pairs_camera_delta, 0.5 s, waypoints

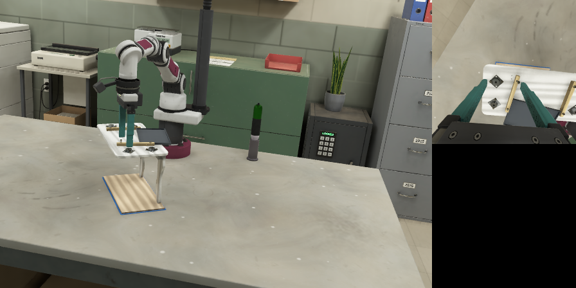R -261 -18 1370, -10 94 33, -42 -34 85, 75. Camera 669, 9 -94 -32

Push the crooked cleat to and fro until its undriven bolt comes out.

position x=-1 y=+11 z=+4 grip=+4
